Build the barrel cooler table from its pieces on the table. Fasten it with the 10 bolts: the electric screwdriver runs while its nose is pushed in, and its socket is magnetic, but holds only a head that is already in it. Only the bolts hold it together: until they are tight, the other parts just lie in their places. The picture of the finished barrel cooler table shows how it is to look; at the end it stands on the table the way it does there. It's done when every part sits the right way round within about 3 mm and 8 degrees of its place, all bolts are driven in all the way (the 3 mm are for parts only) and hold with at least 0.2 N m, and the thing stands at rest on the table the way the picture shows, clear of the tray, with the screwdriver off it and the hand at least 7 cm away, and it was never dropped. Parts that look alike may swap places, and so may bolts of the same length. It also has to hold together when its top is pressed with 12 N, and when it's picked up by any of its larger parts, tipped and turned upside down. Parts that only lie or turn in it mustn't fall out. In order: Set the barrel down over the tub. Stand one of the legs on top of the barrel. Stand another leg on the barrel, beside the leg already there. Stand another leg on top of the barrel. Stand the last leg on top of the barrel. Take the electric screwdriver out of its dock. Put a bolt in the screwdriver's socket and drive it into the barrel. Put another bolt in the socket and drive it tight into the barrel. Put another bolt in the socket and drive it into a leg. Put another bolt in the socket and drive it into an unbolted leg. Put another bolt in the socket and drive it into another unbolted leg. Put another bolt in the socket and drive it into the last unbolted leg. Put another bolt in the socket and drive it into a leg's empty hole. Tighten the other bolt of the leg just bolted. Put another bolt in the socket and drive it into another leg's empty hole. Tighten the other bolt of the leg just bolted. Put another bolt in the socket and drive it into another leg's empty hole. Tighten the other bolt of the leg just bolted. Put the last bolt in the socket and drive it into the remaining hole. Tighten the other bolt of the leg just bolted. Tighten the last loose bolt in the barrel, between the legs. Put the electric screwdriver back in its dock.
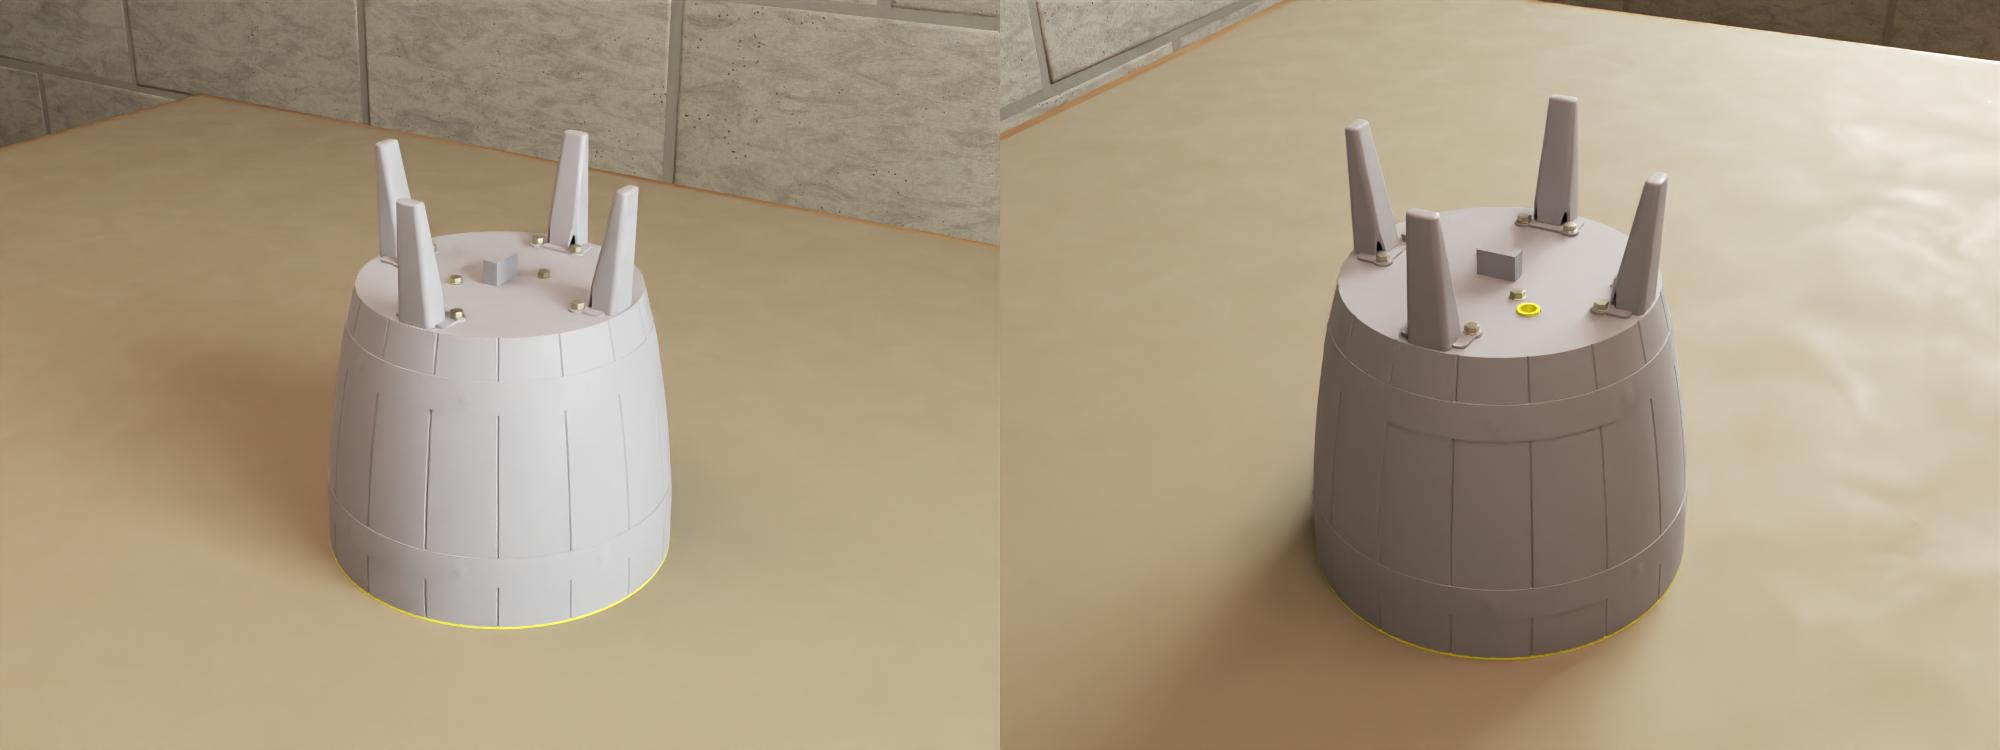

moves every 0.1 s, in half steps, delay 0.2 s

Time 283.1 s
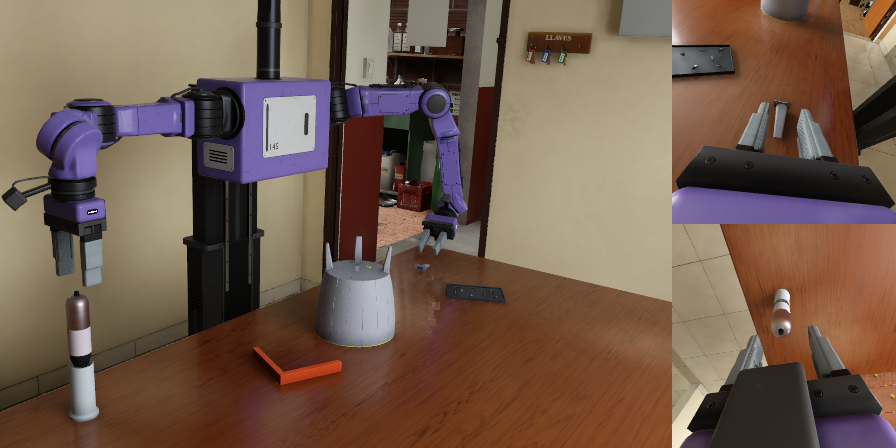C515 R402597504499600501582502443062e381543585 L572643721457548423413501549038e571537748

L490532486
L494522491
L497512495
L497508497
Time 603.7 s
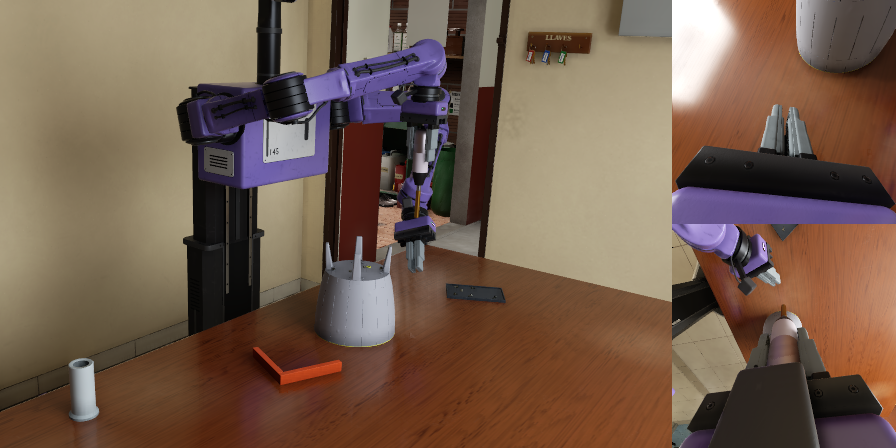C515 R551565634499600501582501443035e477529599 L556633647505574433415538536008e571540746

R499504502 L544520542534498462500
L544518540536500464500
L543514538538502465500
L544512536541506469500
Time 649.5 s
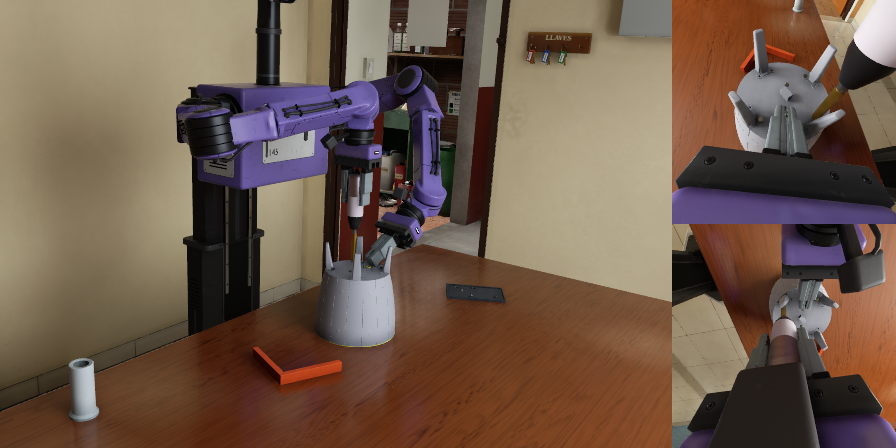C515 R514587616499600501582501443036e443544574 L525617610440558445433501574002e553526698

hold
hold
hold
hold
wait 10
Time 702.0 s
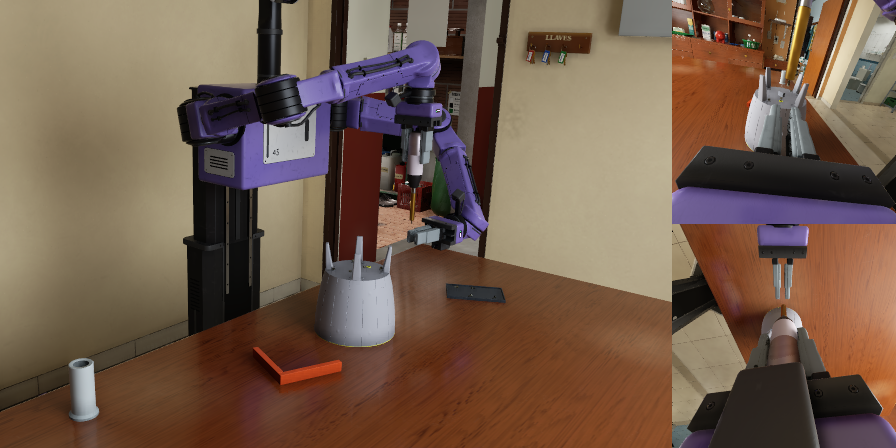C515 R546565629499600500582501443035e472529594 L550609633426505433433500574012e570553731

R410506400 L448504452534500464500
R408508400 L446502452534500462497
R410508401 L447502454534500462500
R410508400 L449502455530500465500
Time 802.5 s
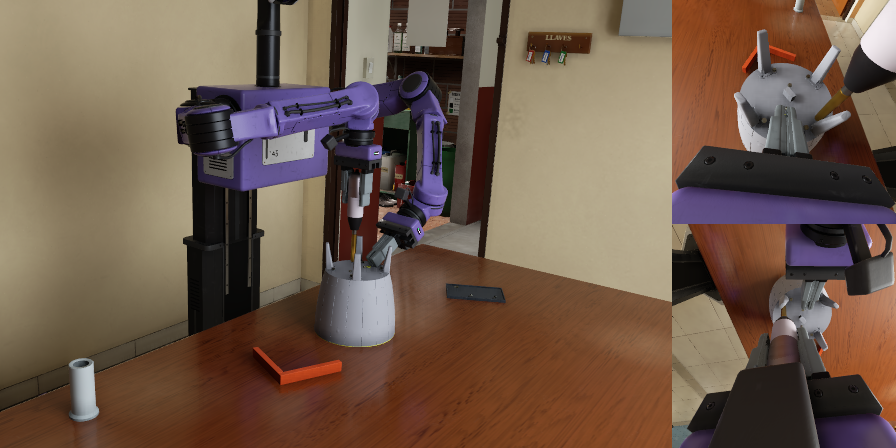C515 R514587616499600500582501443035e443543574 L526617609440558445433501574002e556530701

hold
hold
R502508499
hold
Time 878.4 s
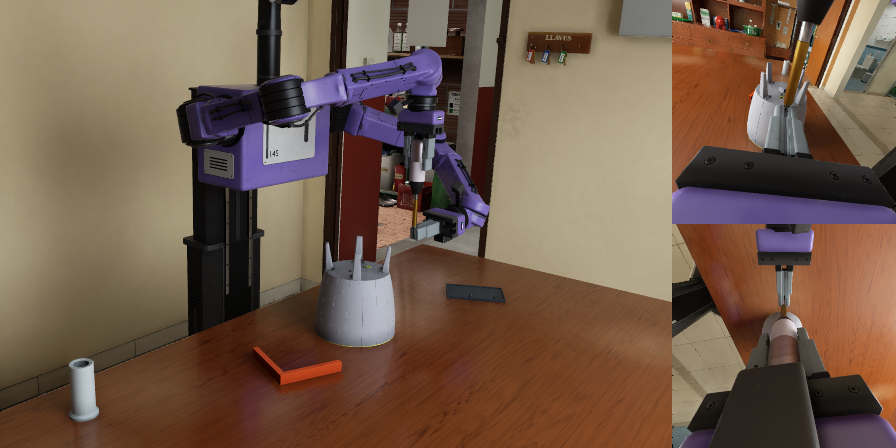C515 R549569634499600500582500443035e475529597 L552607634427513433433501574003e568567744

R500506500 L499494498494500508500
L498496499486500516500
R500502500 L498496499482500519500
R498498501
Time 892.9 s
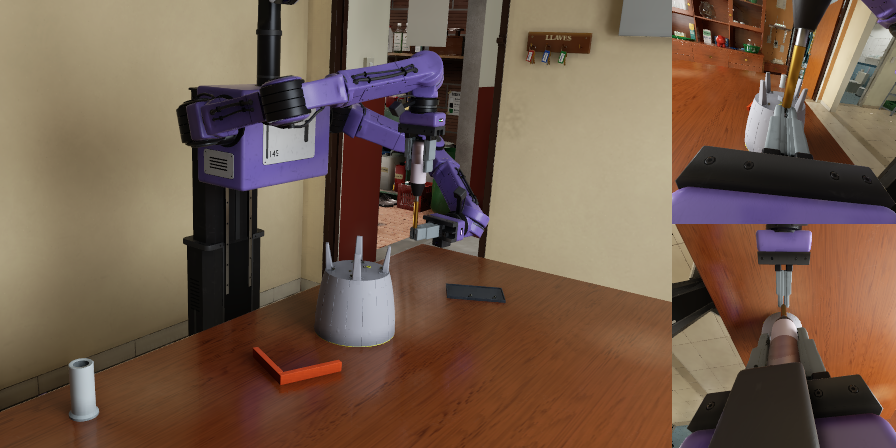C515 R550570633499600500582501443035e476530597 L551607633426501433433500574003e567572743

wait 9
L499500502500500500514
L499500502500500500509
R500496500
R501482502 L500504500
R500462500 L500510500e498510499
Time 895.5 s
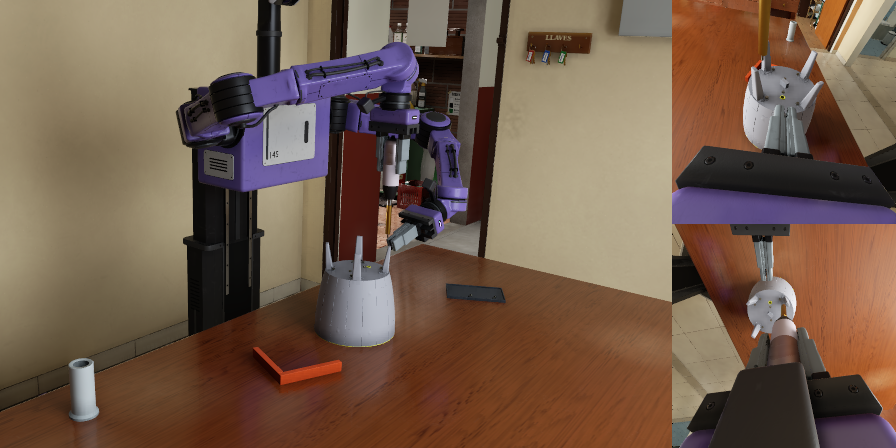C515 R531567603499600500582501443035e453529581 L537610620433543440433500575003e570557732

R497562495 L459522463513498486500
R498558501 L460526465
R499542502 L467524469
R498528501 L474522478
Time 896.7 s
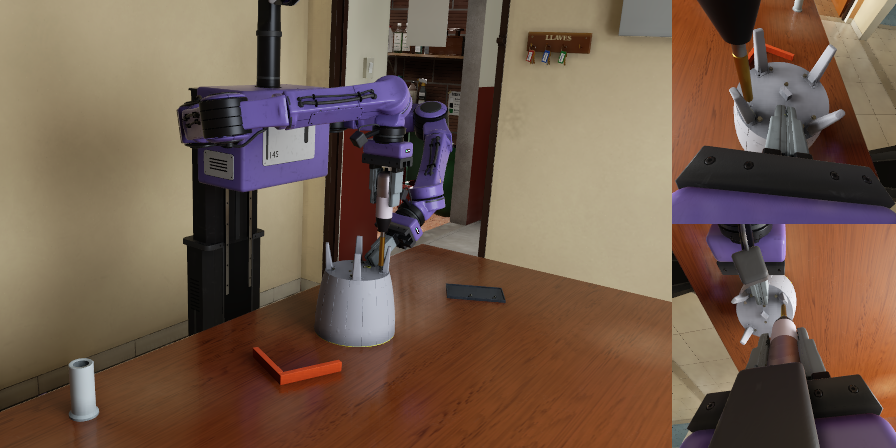C515 R529583599499600500582501443035e449537577 L525617610440558445433500574002e566549715

hold
hold
hold
hold
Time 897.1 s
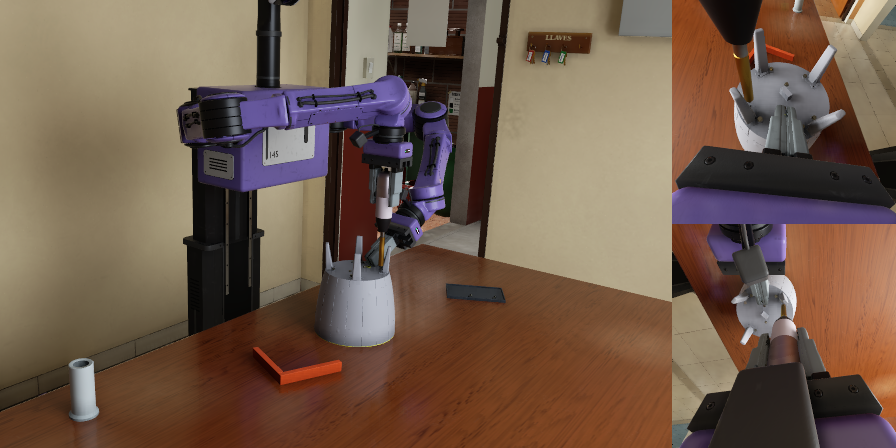C515 R529583599499600500582501443035e449537577 L525617610440558445433500574002e566549715

hold
hold
hold
hold
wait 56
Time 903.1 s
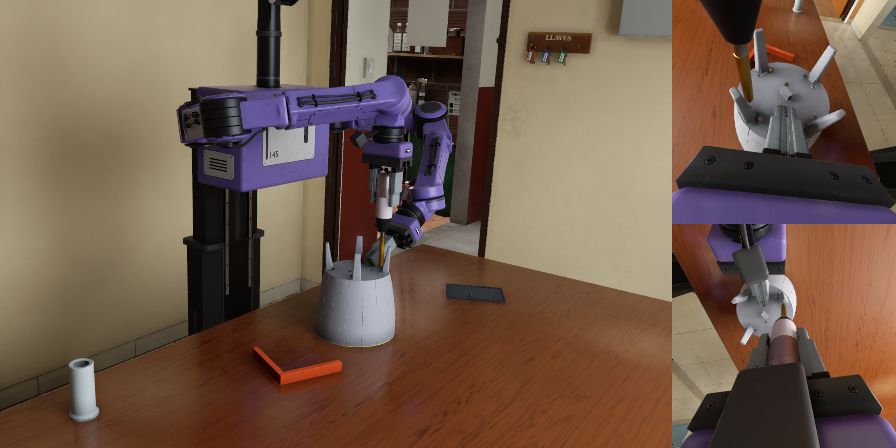C515 R529583599499600500582501443035e449537577 L525617610440558445433500574002e566549715

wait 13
R498500501
R498502501
R499504502
hold
R501502502
R501502502
hold
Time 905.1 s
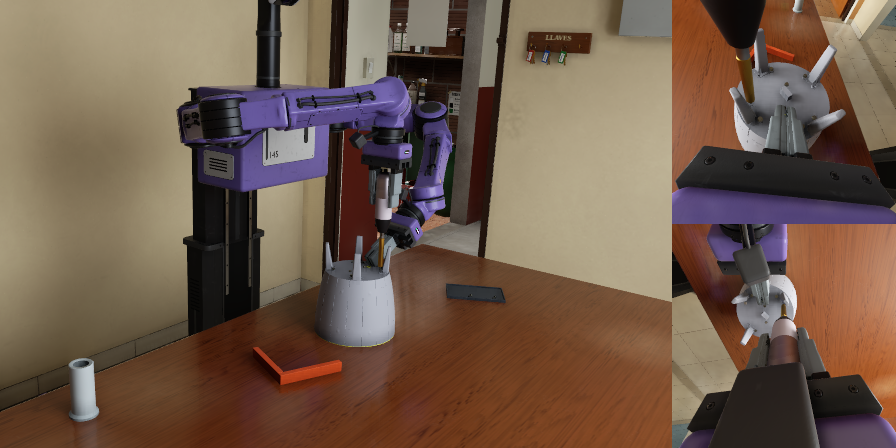C515 R529584599499600500582501443035e449538577 L525617610440558445433500574002e566549715

R500502500
hold
R500502500
hold
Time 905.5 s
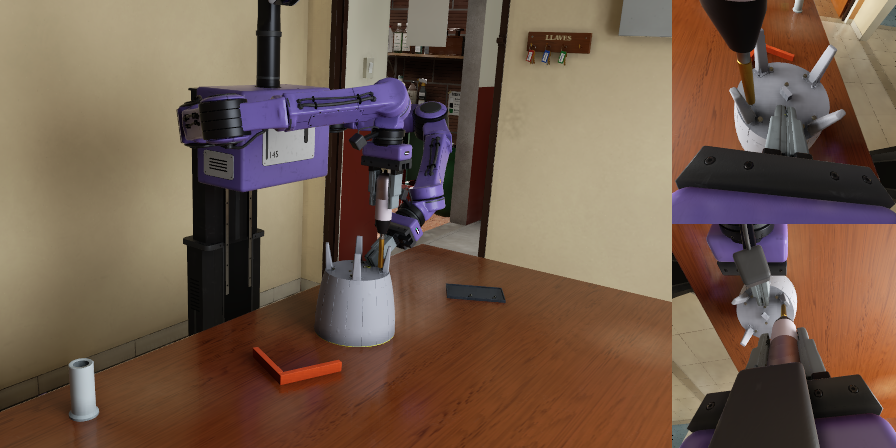C515 R529584599499600500582501443035e449538577 L525617610440558445433500574002e566549715

hold
hold
hold
hold
hold
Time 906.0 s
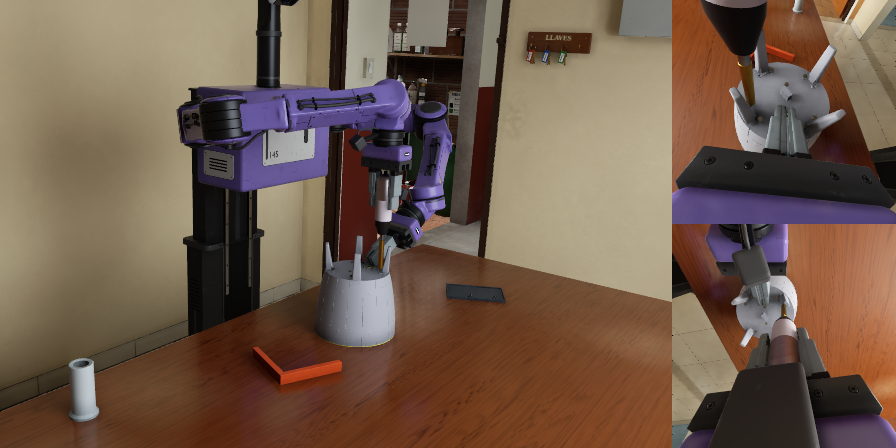C515 R529585599499600500582501443035e449538577 L525617610440558445433500574002e566549715

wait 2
R502498501
R501500502
hold
R500502500
hold
R500502500
hold
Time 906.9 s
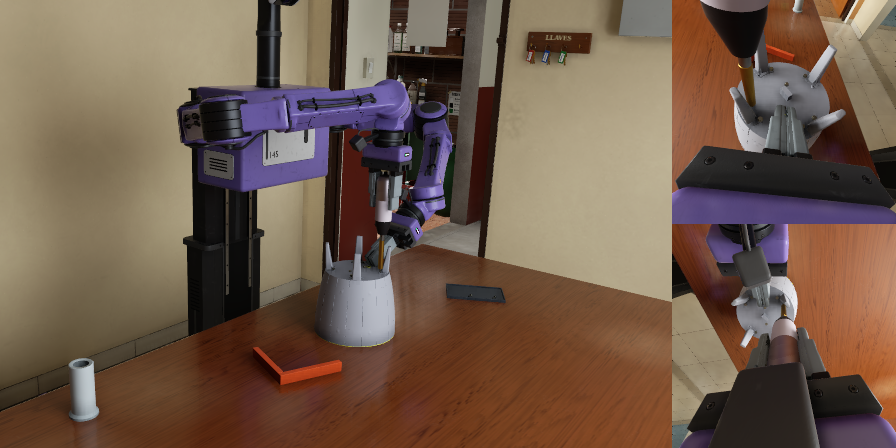C515 R529585600499600500582501443035e449538577 L526617610440558445433500574002e566549715

R500500500
R502498499
hold
hold
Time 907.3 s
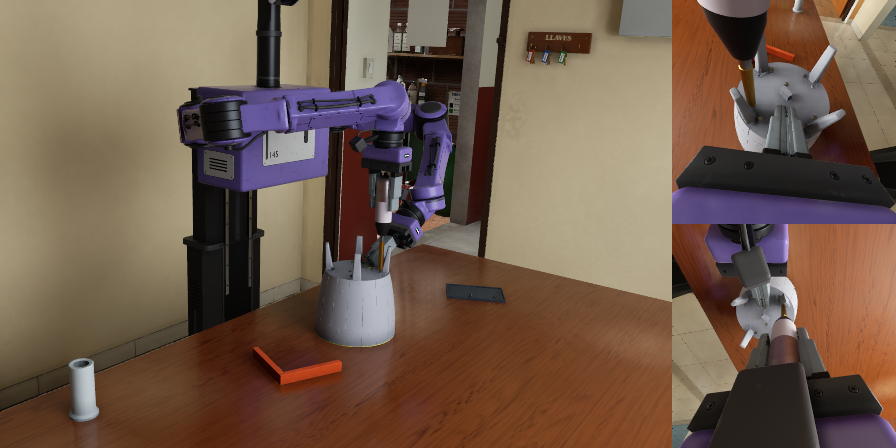C515 R529585600499600500582501443035e449539577 L526617610440558445433500574002e566549715

R502498501
hold
R504498499
R502498499
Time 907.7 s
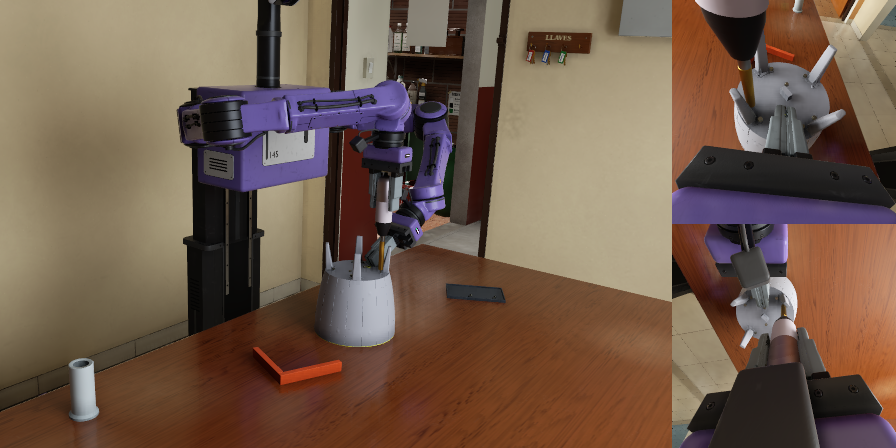C515 R529585600499600500582501443035e449539577 L526617610440558445433500574002e566549715

hold
R501500502
hold
hold
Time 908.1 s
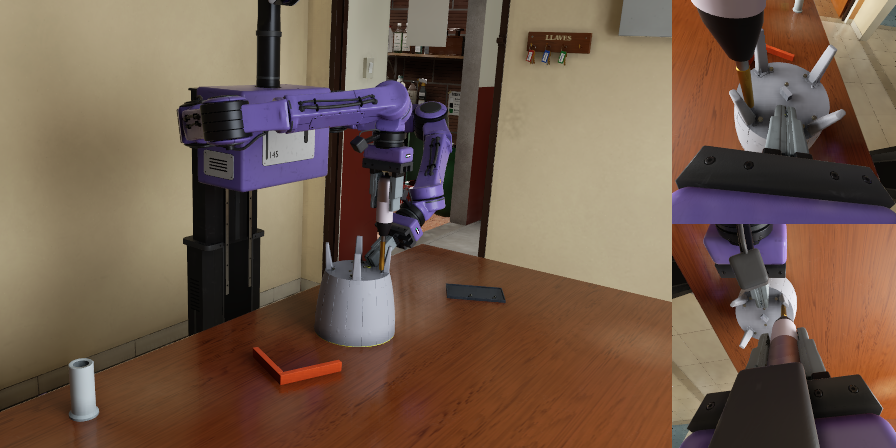C515 R529585600499600500582501443035e449539577 L526617610440558445433500574002e566549715

hold
hold
hold
hold
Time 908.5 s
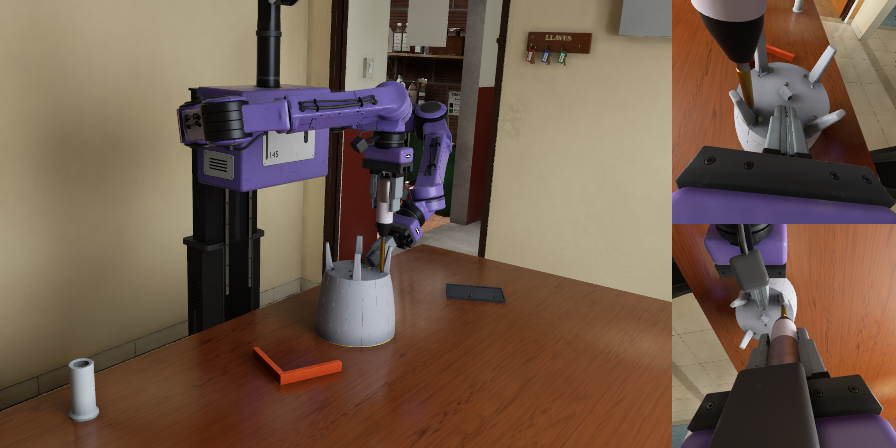C515 R529586600499600500582501443035e450539577 L526617610440558445433500574002e566549715

hold
R500498500502500499500
hold
R500500500
hold
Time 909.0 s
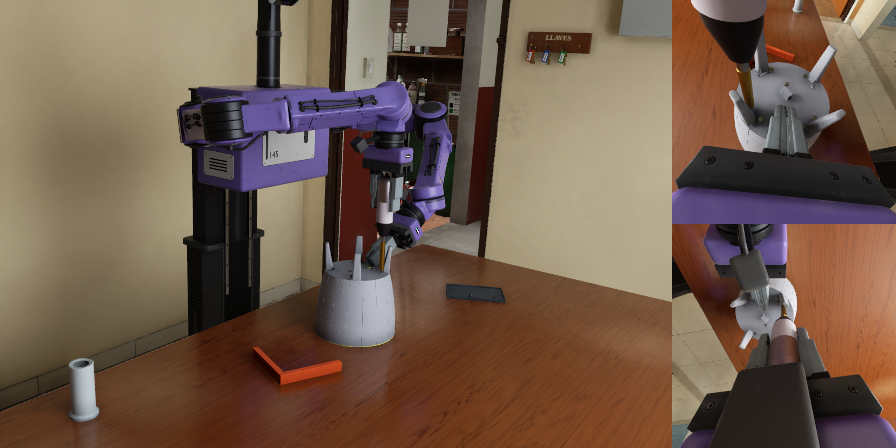C515 R529586600499600500582501443035e450539577 L526617610440558445433500574002e566549715

R500502500
R500502500
R500502500
hold
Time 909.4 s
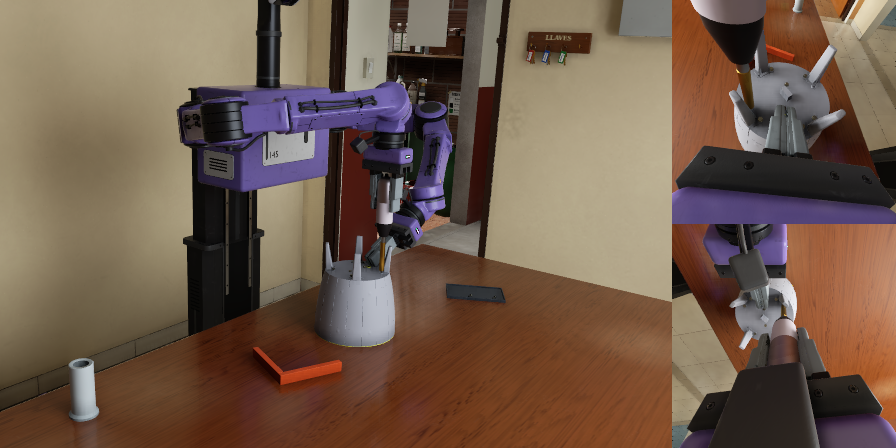C515 R529586600499600500582501443035e449539577 L525617610440558445433500574002e566549715

R500504500
R498504501
hold
R497502503
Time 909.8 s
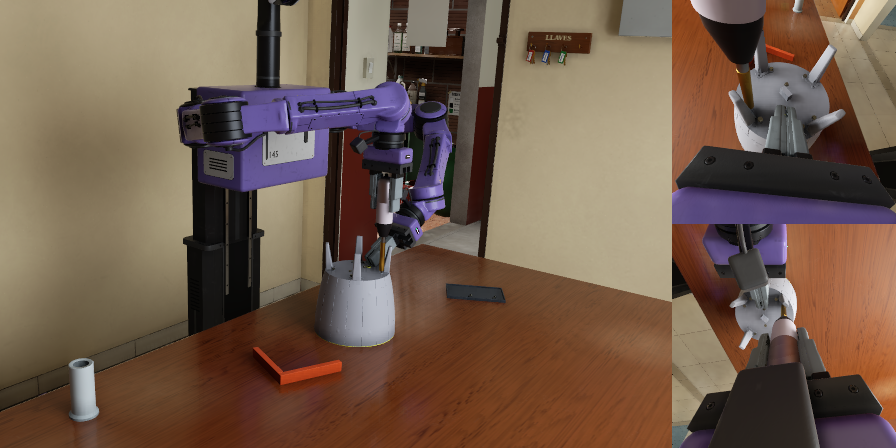C515 R529586600499600500582501443035e449539577 L525617610440558445433500574002e566549715

R495502503
R495502505
hold
R499502502
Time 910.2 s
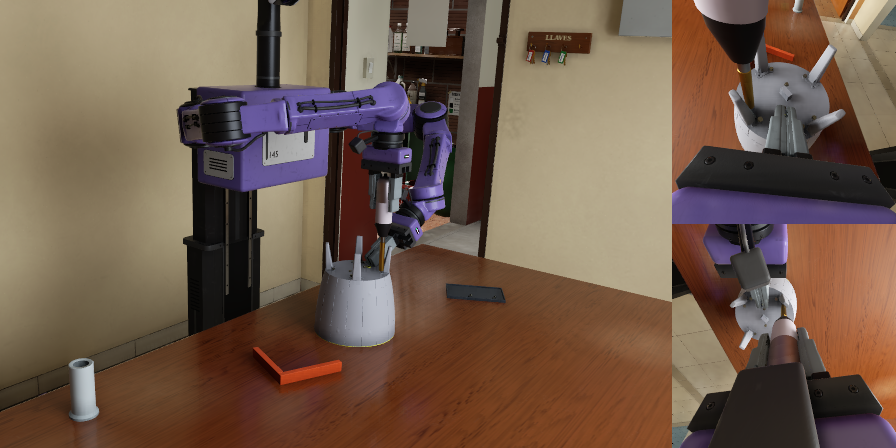C515 R529586600500600500582500443035e449539577 L525617610440558445433500574002e566549715

R502502499
R503504497
R505504497
hold
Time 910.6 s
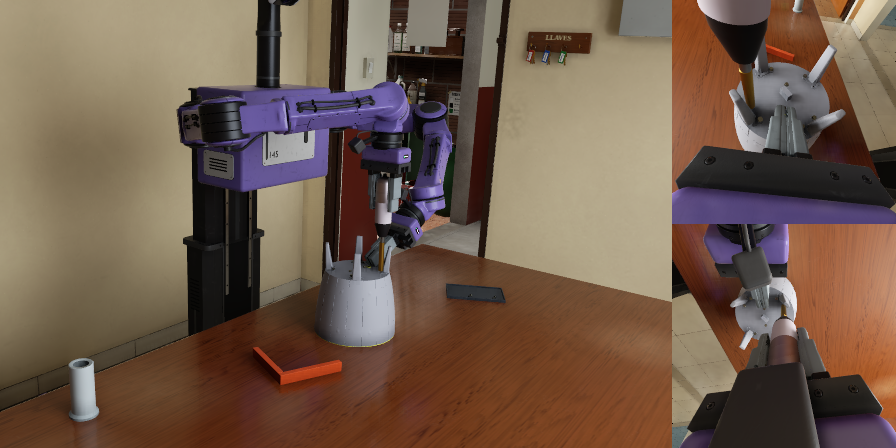C515 R529586600500600500582500443035e449539577 L525617610440558445433500574002e566549715

R502502499
hold
hold
hold
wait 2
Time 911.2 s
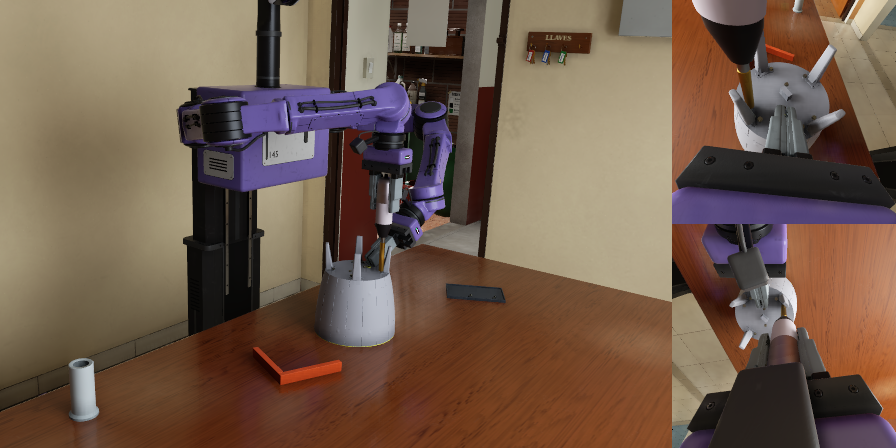C515 R529586600499600500582501443035e449539577 L525617610440558445433500574002e566549715

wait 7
R502504499
hold
R500506500
R501508502
hold
R502508499
R502508499
hold
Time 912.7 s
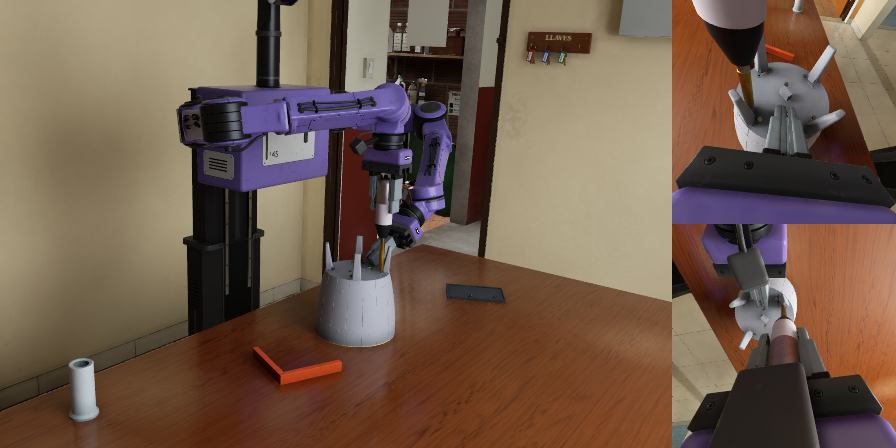C515 R529587600499600500582501443035e449539577 L525617610440558445433500574002e566549715

hold
hold
hold
R502506499
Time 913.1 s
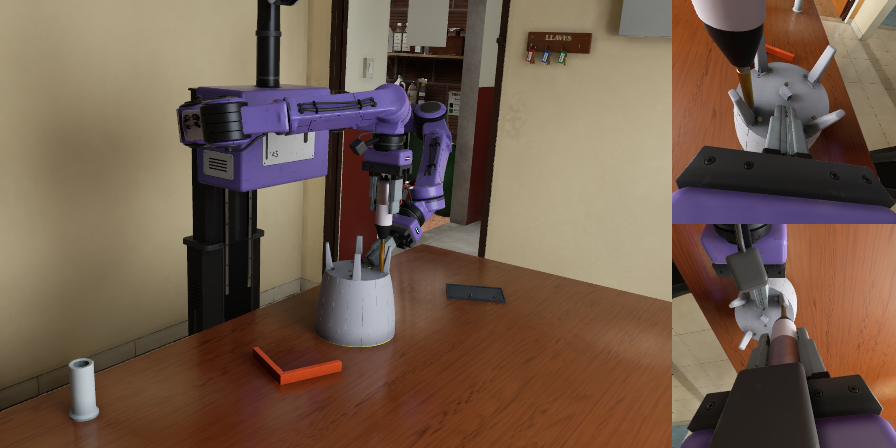C515 R529587600499600500582501443035e449539577 L525617610440558445433500574002e566549715

hold
hold
hold
R502508499
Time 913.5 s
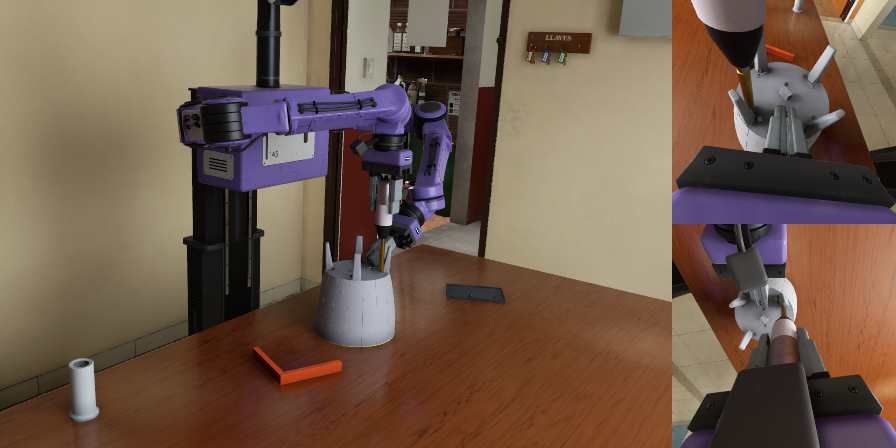C515 R529587600499600500582501443035e449539577 L525617610440558445433500574002e566549715

hold
hold
hold
hold
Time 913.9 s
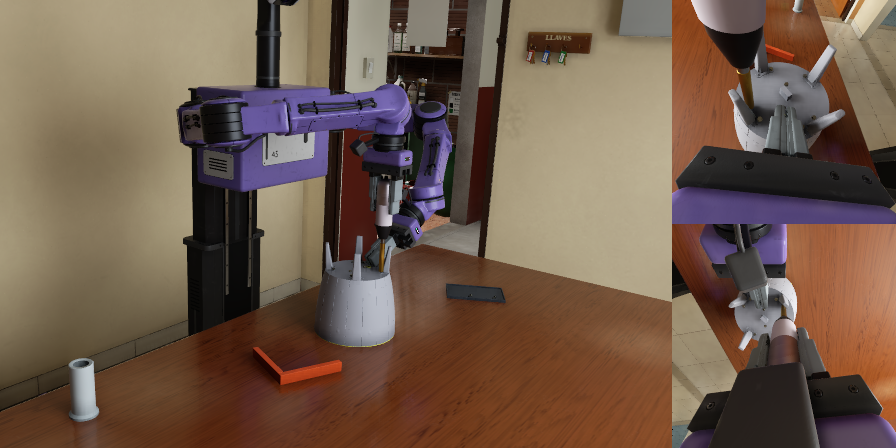C515 R529587600499600500582501443035e449539577 L525617610440558445433500574002e566549715

hold
hold
hold
hold
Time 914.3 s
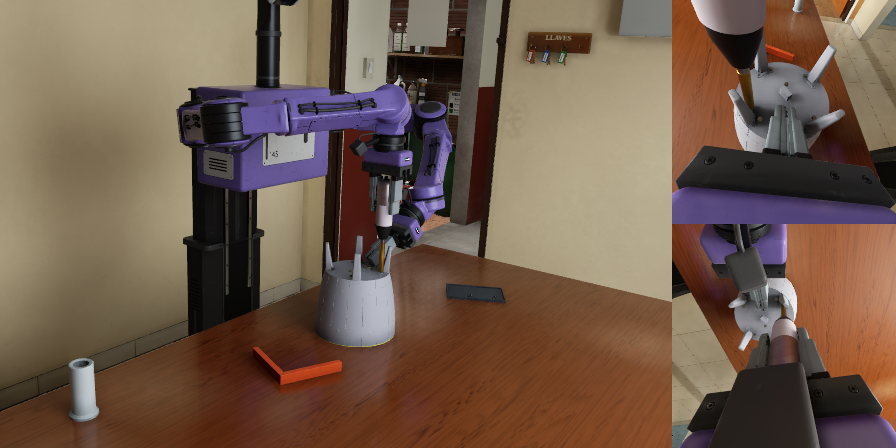C515 R529587600499600500582501443035e449539577 L525617610440558445433500574002e566549715

R500506500
hold
hold
hold
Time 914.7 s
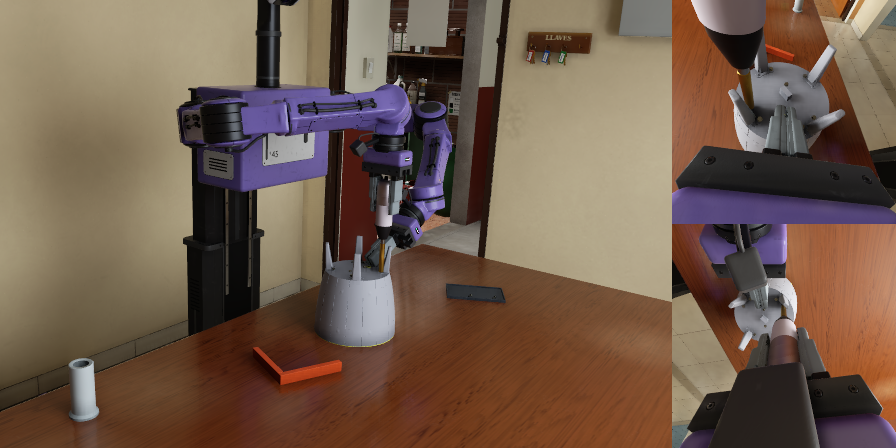C515 R529587600499600500582501443035e449540577 L525617610440558445433500574002e566549715

R501506498
hold
hold
hold
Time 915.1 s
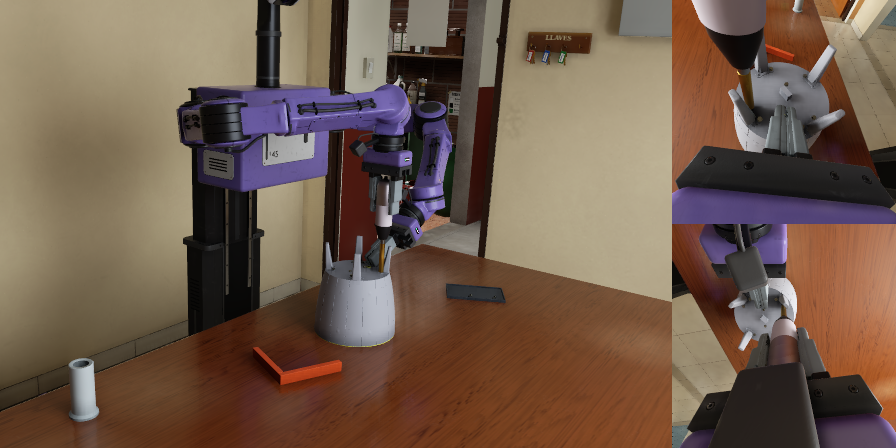C515 R529587599499600500582501443035e449540577 L525617610440558445433500574002e566549715

hold
hold
hold
hold
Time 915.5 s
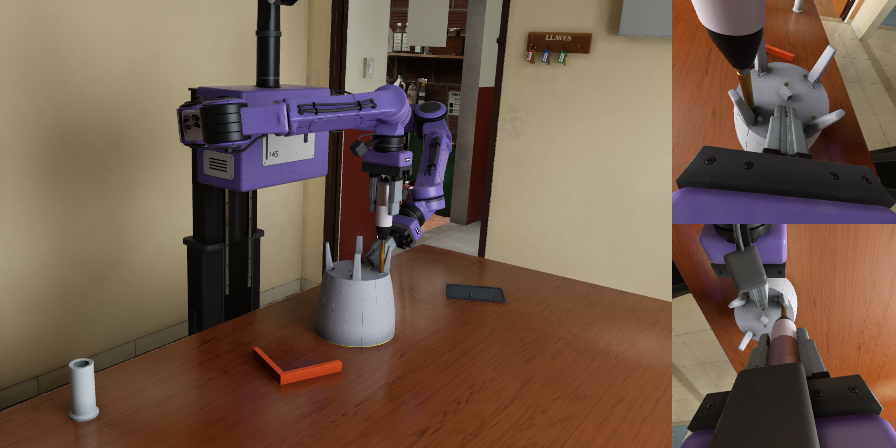C515 R529588599499600500582501443035e449540577 L525617610440558445433500574002e566549715

hold
hold
hold
hold
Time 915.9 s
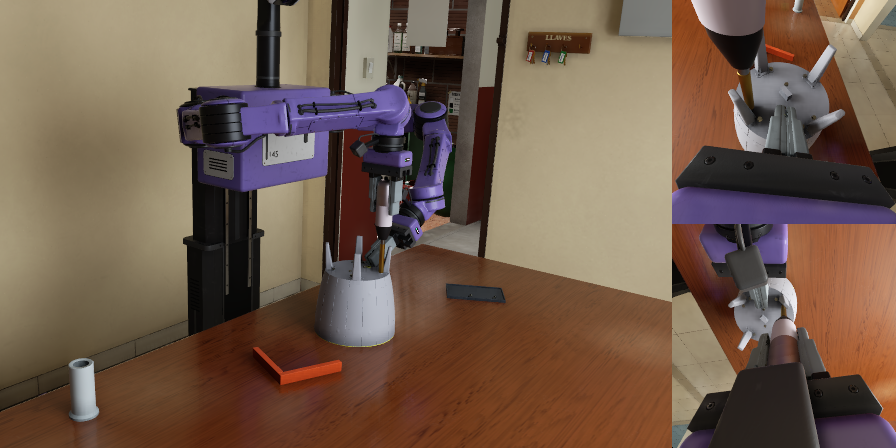C515 R529588599499600500582501443035e449540577 L525617610440558445433500574002e566549715

hold
hold
hold
hold
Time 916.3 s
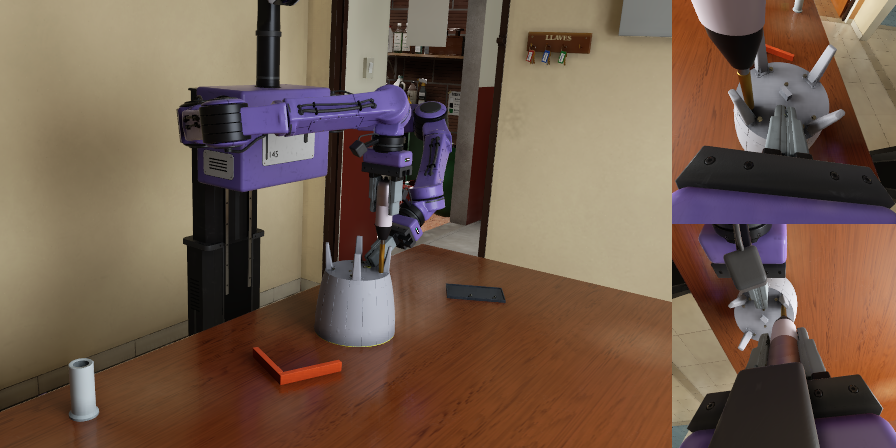C515 R529588599499600500582501443035e449540577 L525617610440558445433500574002e566549715

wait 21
R500504500
R500500500
R500498500
R502496499
R502494499
R500492500
R500490500
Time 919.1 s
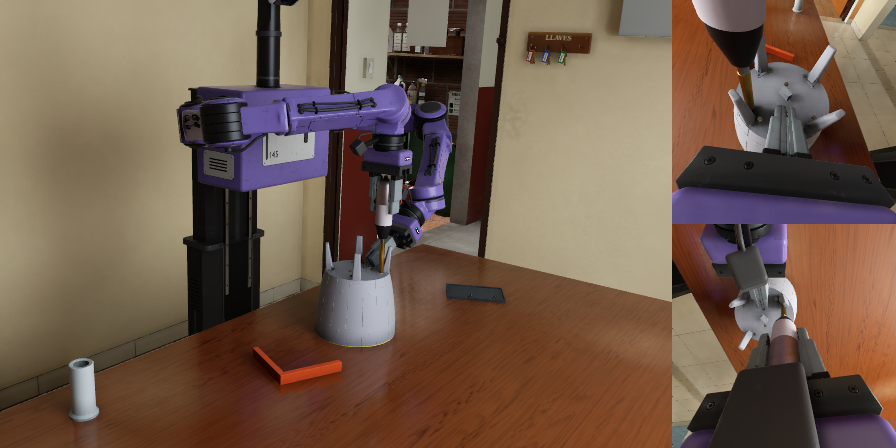C515 R529587599499600500582501443035e449539577 L525617610440558445433500574002e566549715

R500484500
R497480505
R494482518
R493488529
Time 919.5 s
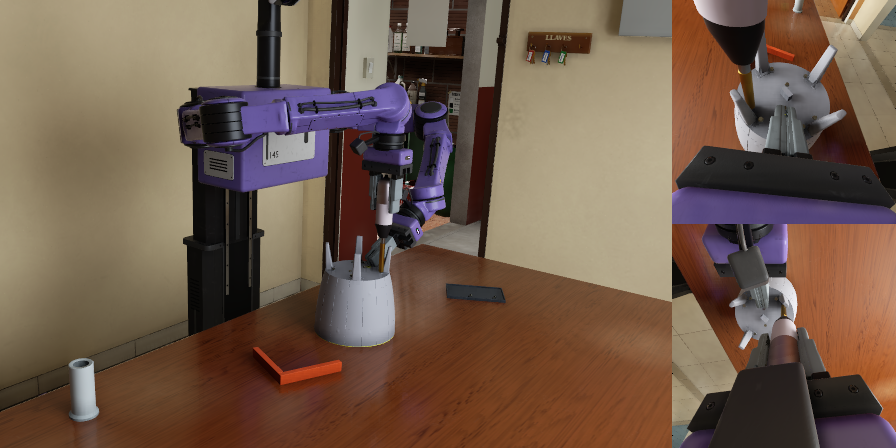C515 R529586599499600501582501443035e449539577 L526617610439558445433500574002e566549715

R498492533
R504494530
R506498521
R503498512
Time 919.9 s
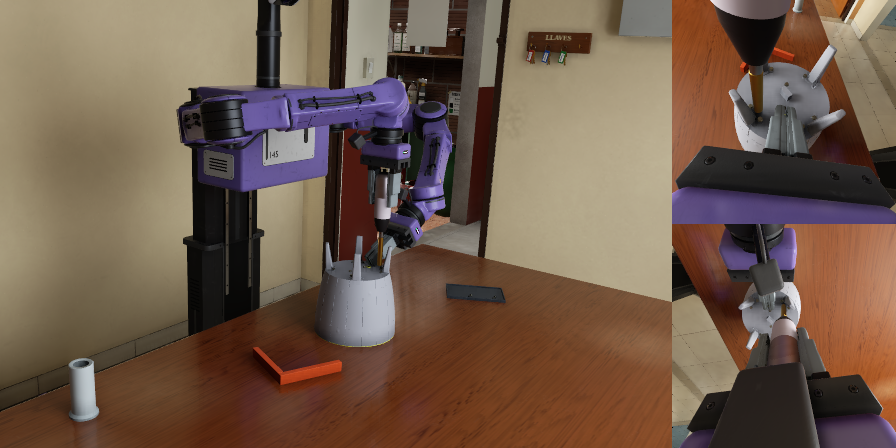C515 R529584603499600501582501443035e449538577 L525617610440558445433500574002e566549715

hold
R500498500 L500506500
hold
hold
hold
